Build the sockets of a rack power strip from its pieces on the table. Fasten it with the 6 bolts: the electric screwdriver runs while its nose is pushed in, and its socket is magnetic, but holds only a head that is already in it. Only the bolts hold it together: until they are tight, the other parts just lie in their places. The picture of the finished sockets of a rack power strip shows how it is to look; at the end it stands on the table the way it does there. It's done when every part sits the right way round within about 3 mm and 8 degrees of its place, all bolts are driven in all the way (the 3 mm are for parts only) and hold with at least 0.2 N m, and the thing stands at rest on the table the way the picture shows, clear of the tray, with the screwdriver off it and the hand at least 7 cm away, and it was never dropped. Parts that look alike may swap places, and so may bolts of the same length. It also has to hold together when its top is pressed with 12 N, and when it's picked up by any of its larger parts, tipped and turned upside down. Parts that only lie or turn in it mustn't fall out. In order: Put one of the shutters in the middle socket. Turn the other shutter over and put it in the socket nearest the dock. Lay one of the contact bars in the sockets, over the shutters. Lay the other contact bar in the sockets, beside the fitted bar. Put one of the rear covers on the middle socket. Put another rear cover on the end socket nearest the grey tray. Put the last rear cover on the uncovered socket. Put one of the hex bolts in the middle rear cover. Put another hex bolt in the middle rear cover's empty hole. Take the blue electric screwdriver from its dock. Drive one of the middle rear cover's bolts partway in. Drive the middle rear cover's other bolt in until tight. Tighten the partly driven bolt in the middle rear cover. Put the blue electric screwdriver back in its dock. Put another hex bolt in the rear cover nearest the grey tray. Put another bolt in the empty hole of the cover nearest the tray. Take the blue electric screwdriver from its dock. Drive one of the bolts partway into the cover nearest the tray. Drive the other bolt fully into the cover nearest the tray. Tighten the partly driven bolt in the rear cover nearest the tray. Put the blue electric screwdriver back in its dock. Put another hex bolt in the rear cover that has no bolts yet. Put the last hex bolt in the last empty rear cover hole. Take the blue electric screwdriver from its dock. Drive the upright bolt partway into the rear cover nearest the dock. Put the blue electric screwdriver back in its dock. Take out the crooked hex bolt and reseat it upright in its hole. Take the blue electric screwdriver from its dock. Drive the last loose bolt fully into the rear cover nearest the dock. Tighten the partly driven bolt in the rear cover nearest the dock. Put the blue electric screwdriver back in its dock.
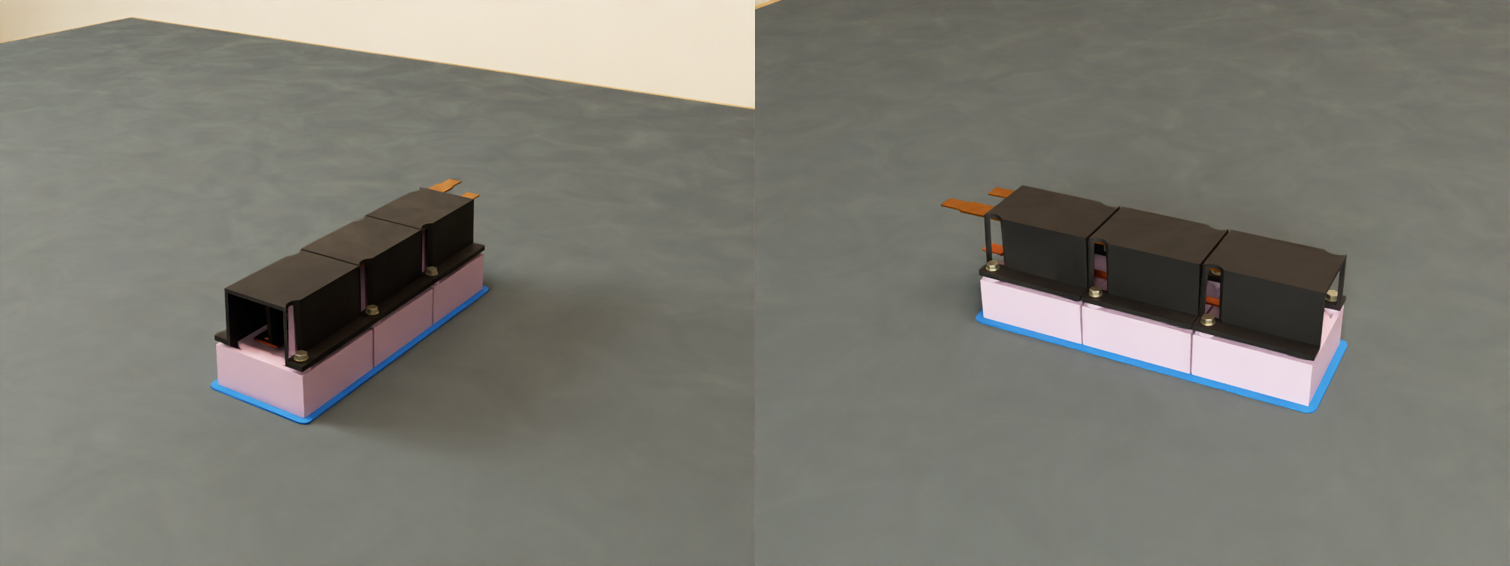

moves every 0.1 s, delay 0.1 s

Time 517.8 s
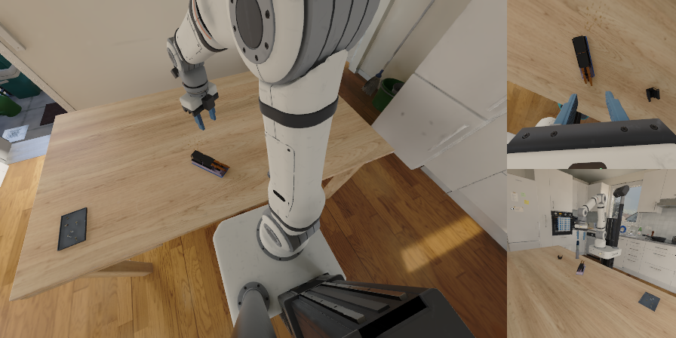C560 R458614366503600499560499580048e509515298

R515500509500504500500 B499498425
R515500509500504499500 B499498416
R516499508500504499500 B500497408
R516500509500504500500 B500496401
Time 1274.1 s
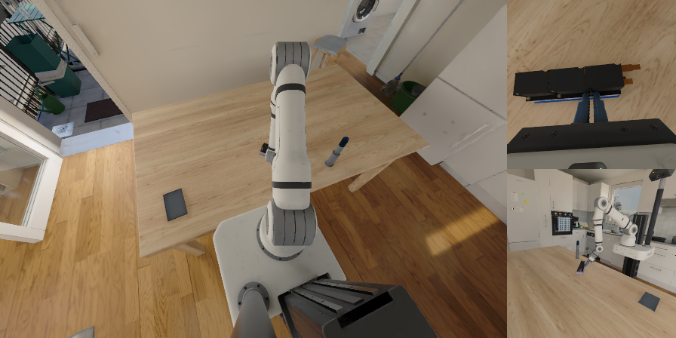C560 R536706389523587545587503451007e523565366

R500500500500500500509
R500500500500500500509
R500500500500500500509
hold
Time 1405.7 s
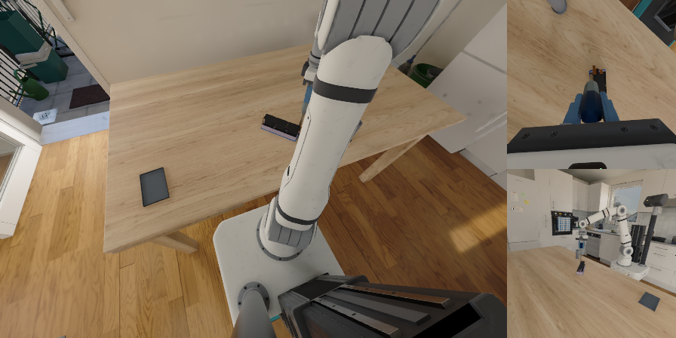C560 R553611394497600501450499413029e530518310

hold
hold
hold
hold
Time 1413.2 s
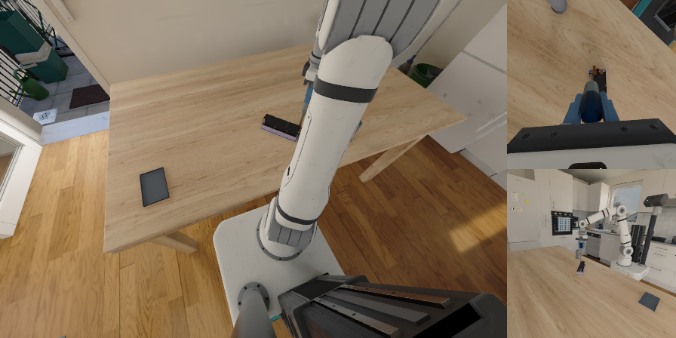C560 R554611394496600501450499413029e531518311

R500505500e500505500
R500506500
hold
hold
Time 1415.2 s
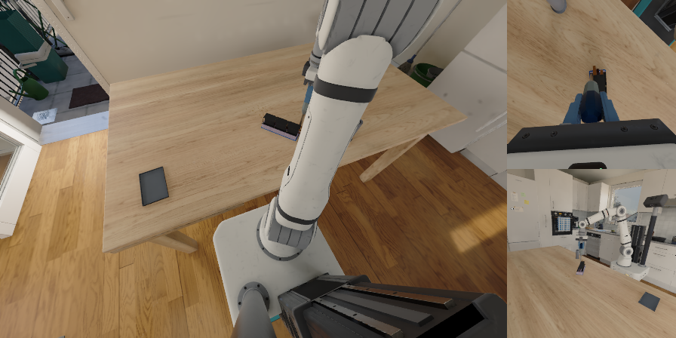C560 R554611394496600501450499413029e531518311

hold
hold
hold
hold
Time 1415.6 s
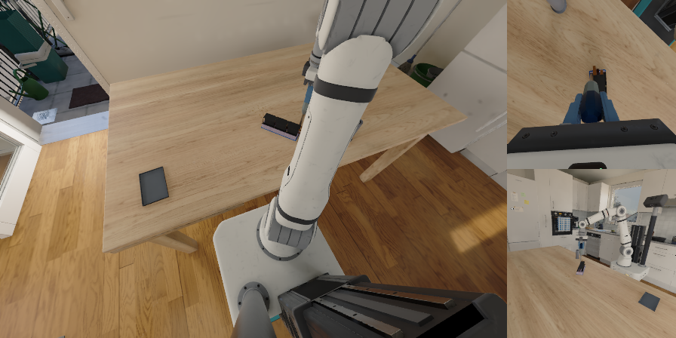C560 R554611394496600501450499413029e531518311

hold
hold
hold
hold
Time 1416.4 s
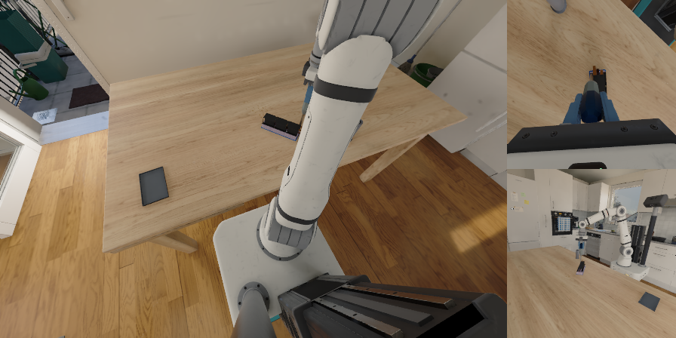C560 R554611394496600501450499413029e531518311

hold
hold
hold
R500502501499500500500
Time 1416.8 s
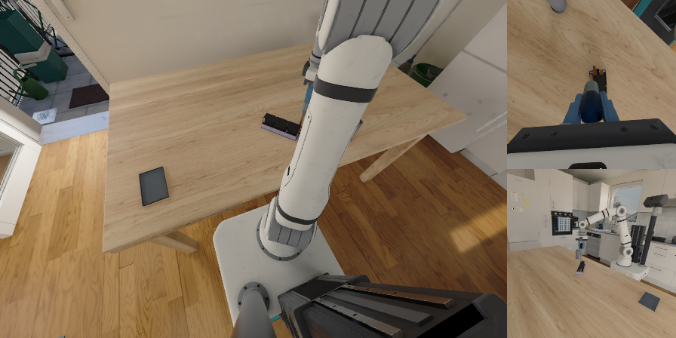C560 R554611394496600501450499413029e531518311

R501501503498500501500
R504501506495500503500
R506501509493500504500
R508503513490500506500
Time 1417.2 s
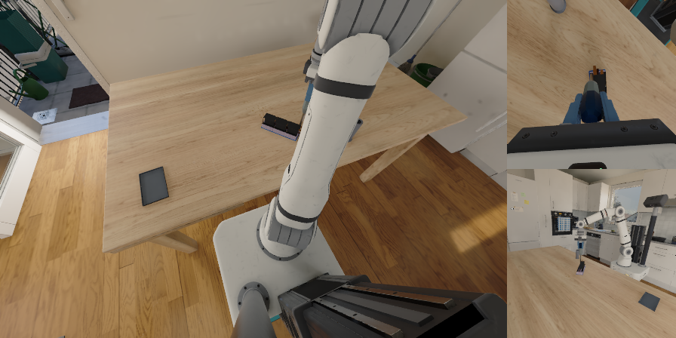C560 R555611396494600496450493414029e532520314

R508504515488500506500
R509505516487500507500
R509506516487500507500
R509507515488500507500
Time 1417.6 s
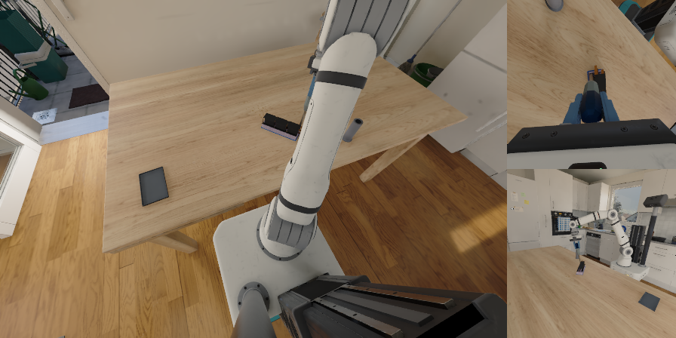C560 R559612403484597479451474417029e538527328

R508507514489500506500
R505505510492500504500
R503502507494500503500
R502499504
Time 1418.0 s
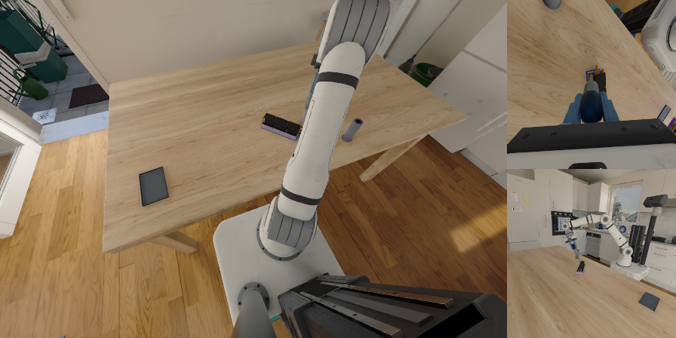C560 R562614408477591466454459422029e543538342

R501497503
R501496501
hold
R500498500
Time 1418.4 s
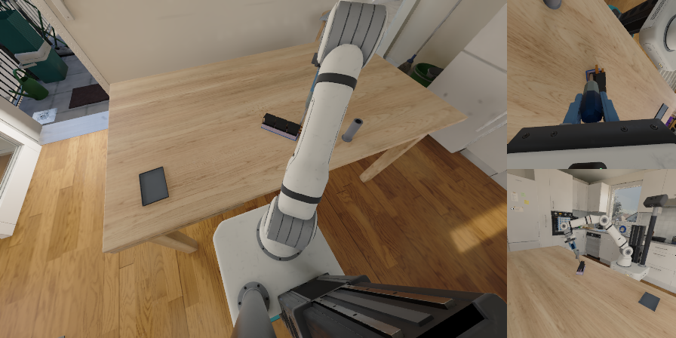C560 R562613409476590464454457422029e544541345

hold
hold
R500499500499500500500
hold
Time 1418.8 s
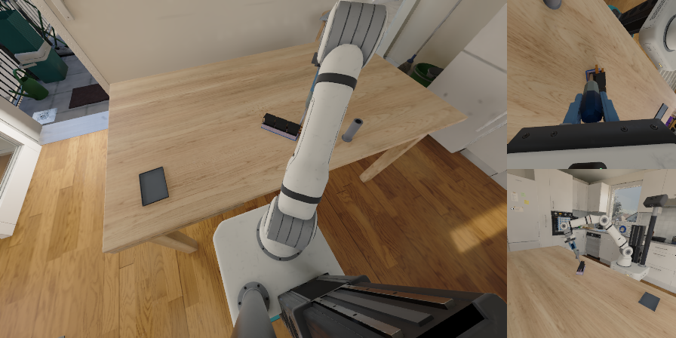C560 R562613409476590464454457422029e544541344

hold
hold
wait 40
R500498499501500500500
R500497498502500499500
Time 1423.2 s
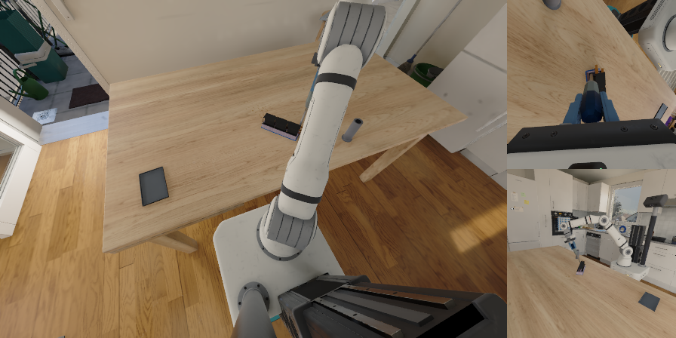C560 R562613409476590464454457422029e544541345

R499494497504500498500
R498491495505500497500
R496487492507500496500
R495485490509500495500
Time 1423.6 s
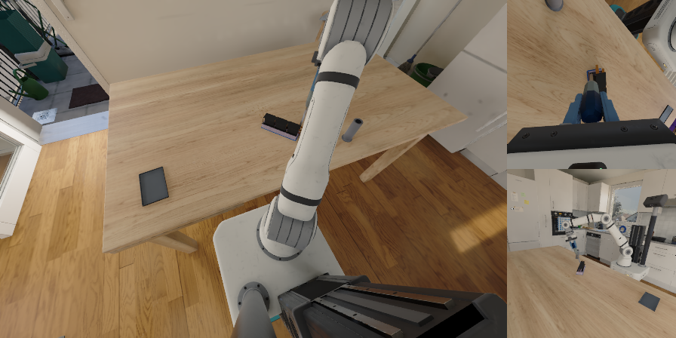C560 R561611407479593470453463420029e543537341

R493484488510500495500
R492483487510500495500
R491483486509500495500
R490484486509500495500
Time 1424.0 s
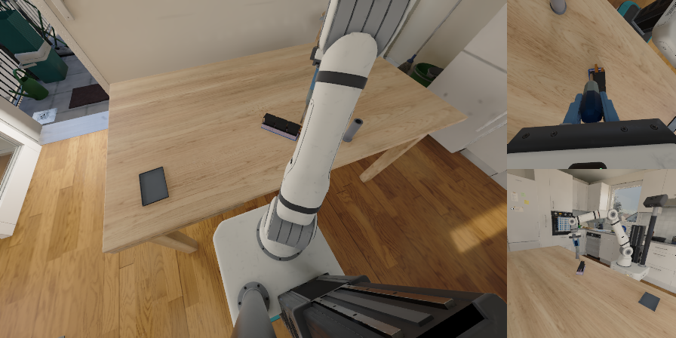C560 R558604403487598484451479416029e537527328

R487488485507500496500
R482491485505500497500
R477495484504500497500
R475497484504500498500
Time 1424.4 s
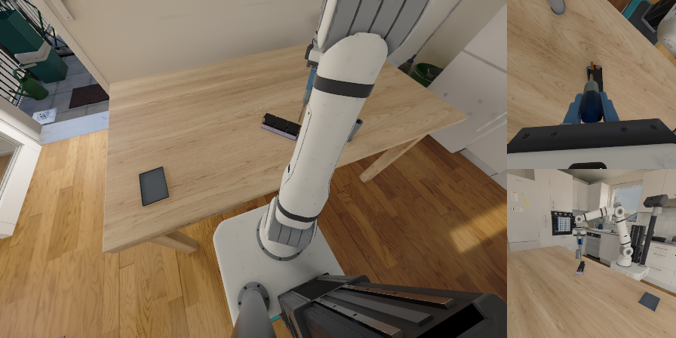C560 R552600396493600494450491414029e532520315

R475497483503500498500
R477498484503500499500
R479500484504500499500
R482501484504500499500
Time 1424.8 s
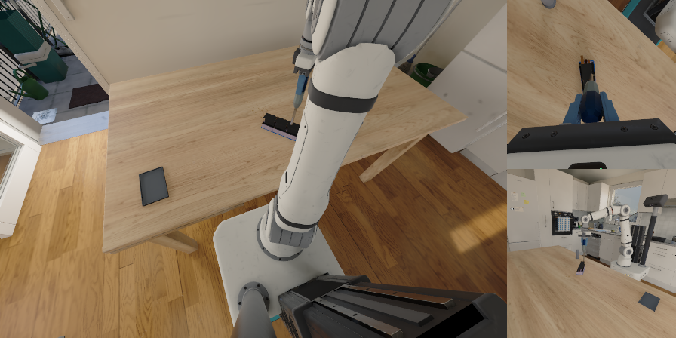C560 R542600389495600499450497414029e527516304

R488504484506500500500
R494507485507500501500
R500509486508500502500
R502509488508500502500
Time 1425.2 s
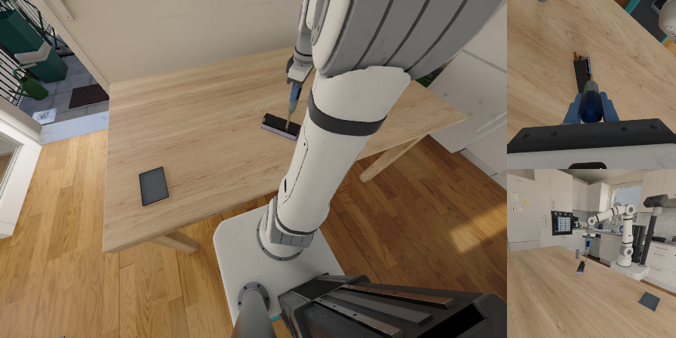C560 R537602383495600508450505414029e524514294

R503509489507500502500
R503509490506500501500
R503508493506500501500
R502507495504500501500
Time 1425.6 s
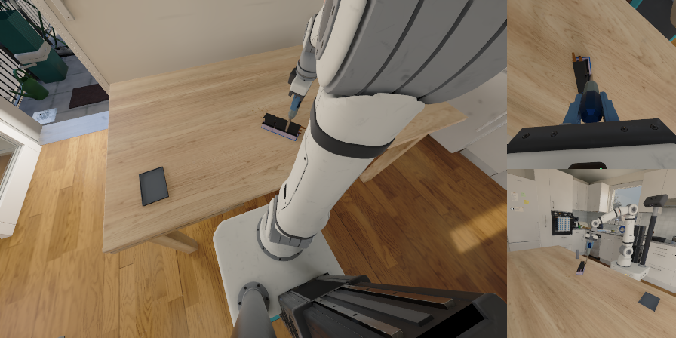C560 R538607378493598519450513415029e524513286

R501504496503500501500
R501503497
R500500498501500500500
R500499500
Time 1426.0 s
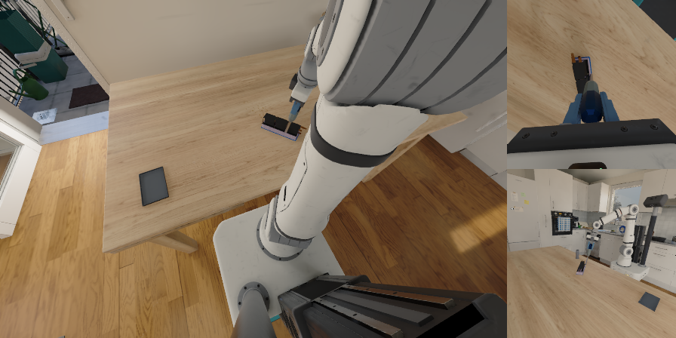C560 R539609377492597522449515415029e523513283

hold
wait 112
R499498500
R499495501499500499500
R498490504498500498500
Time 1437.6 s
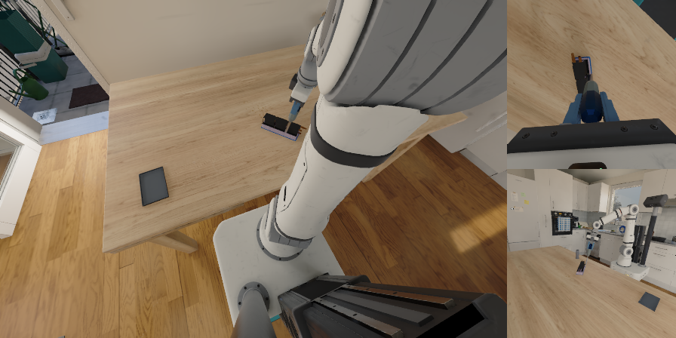C560 R539609377492597523449516415029e523513283

R496486507496500497500
R495483510495500496500
R495480511495500495500
R501480510495500496500
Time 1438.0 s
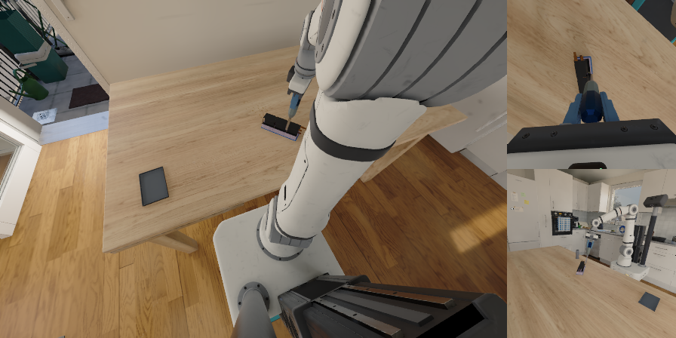C560 R537604380496598517450513414029e523513285

R510481508495501497500
R523484506496501498500
R533487503497502499500
R541489501498502500500
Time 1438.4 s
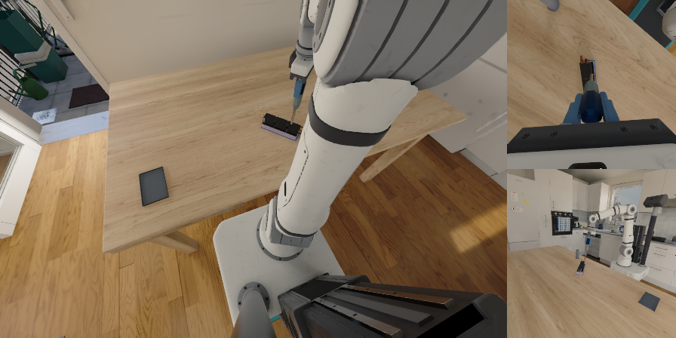C560 R541596383501599510450509414029e524513290

R546491501498502501500
R548491501498502501500
R548491501498502500500
R546490501499502500500
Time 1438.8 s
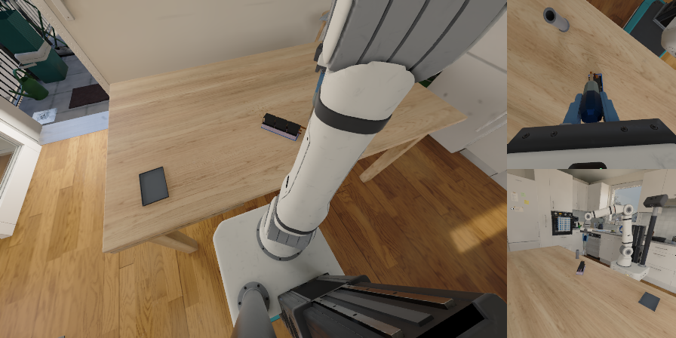C560 R560592384500600507447506415029e528514295

R546490502499503500500
R547491502498503501500
R548491502
R548491501499502500500
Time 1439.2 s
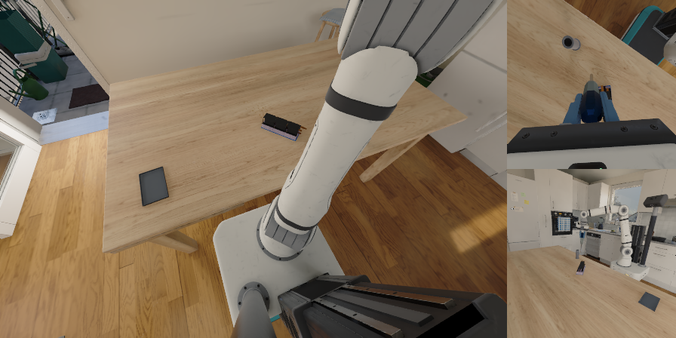C560 R580588384499600504444503417029e535516302

R547491500498502500500
R544492501498502500500
R541493502499502500500
R531493501499502500500
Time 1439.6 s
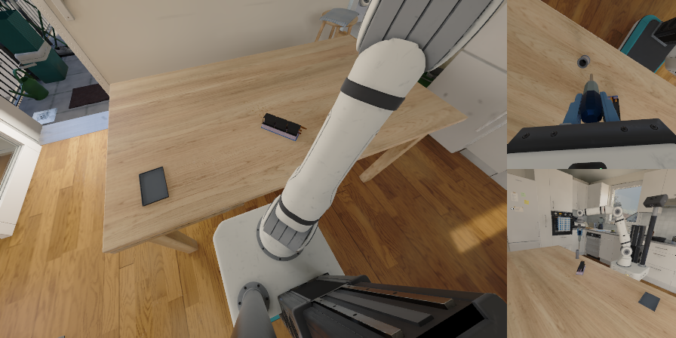C560 R599585385498600502442500419029e544520309

R521495501
R511497501
R504498500500500500500
hold
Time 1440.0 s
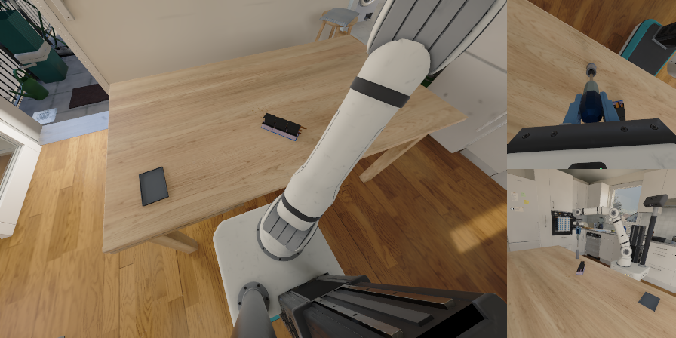C560 R609583385498600501440499420029e550523313

hold
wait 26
R500500500
R500502500
R500506500
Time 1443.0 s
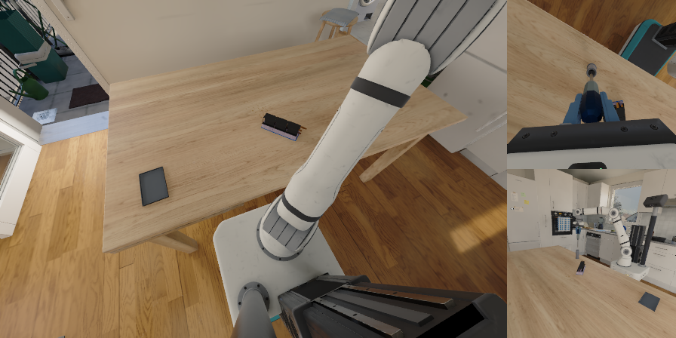C560 R610583385498600501440499420029e550523313

R500511500
R500516500
R500521499
R500526499
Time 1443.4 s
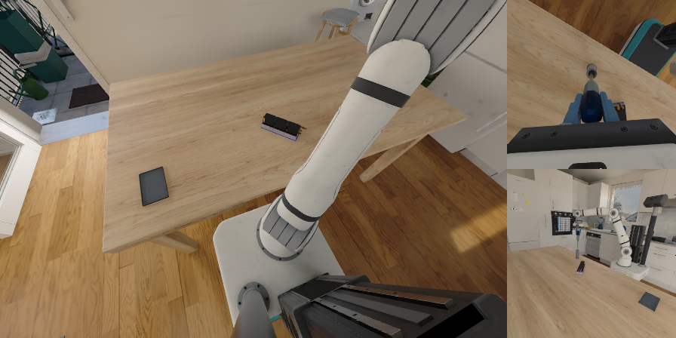C560 R610588385497600501440499420029e550523314

R500530499
R500532500
R500531499
R500528499
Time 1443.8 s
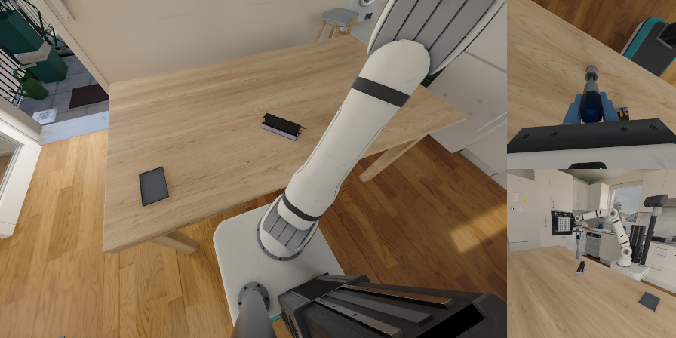C560 R610601385498600501440499420029e551524315

R500522500
R500516501
R500510500
R500504500
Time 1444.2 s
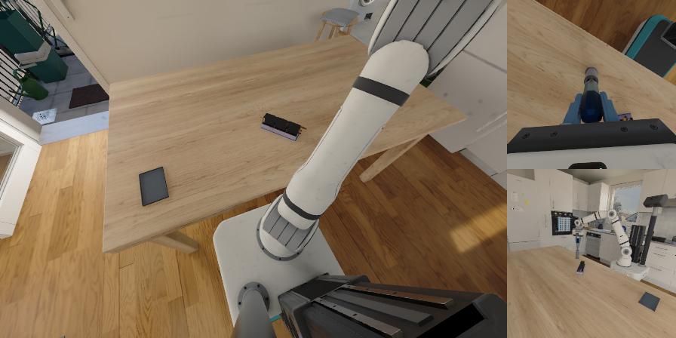C560 R610611385497600501440499420029e553525317

hold
hold
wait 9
R500501499
R500507500
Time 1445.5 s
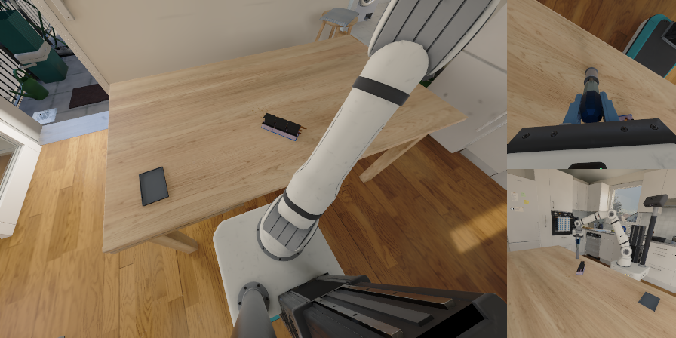C560 R610613385497600501440499420029e553526317

R500512500
R499510500
hold
R500499500
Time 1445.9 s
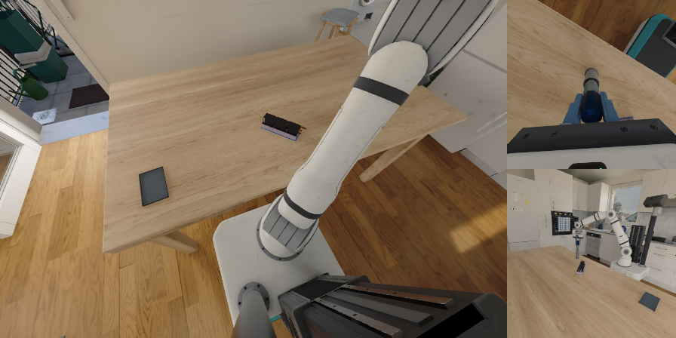C560 R610617385497600501440499420029e554526318

R500499500
hold
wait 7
R500500500500500500529
hold
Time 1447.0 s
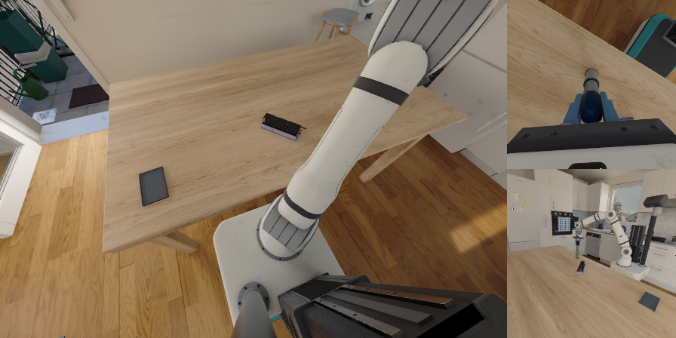C560 R610617385498600501440499420029e554526318

hold
hold
hold
hold
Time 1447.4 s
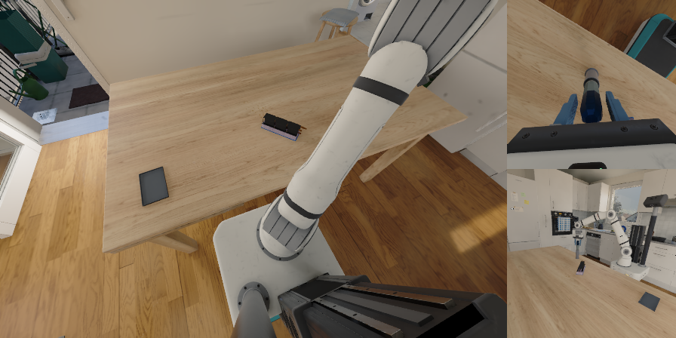C560 R610617385498600501440499420053e554526318

hold
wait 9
R500498500
R499494499
R499488499
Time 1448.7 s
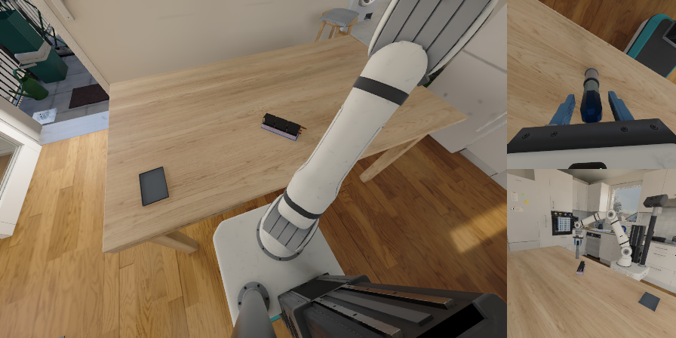C560 R610617385498600501440499420058e554526318

R500482500
R500476500
R500472500
R500469501
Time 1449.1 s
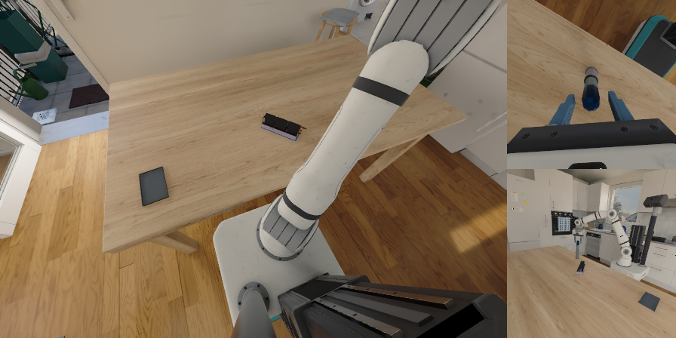C560 R610608385498600501440499420058e553525316

R500469501
R500471501
R500473500
R500478500
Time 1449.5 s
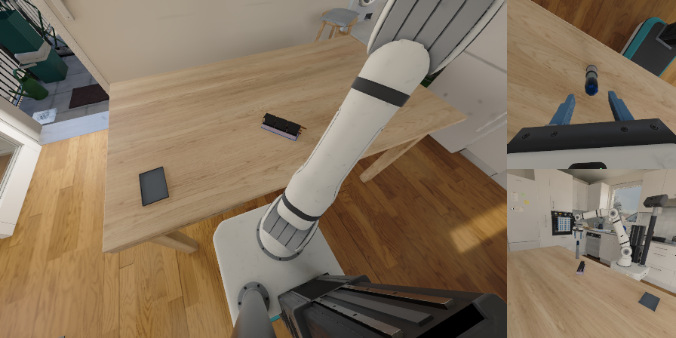C560 R610595386498600501440499420058e551524315

R500485500
R500492500
hold
hold
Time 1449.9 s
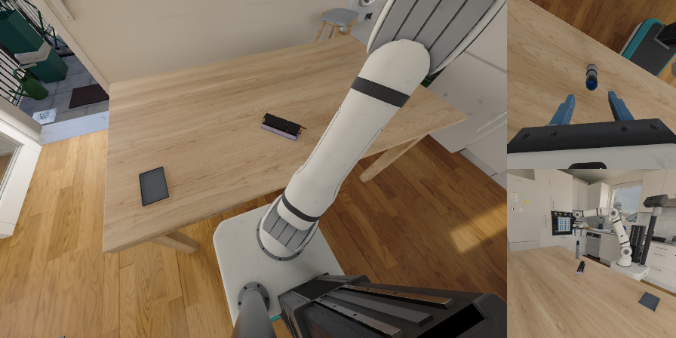C560 R610590386498600501440499420058e550523314

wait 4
R500498500
R500494500
R500489500e500490500
R500484500e500482500
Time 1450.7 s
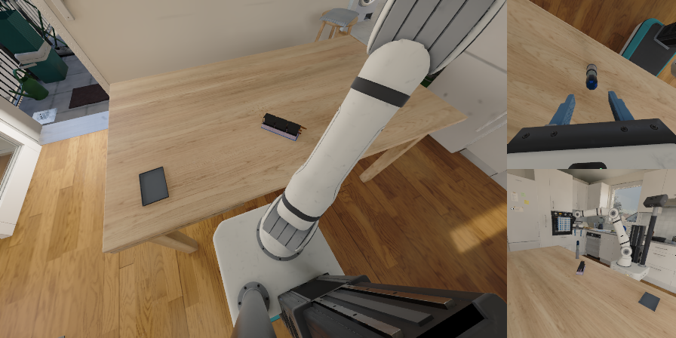C560 R610589386498600501440499420058e550523314

R500480500e500476500
R500477500e500475500
R500472500e500471500
R500468500e500467500
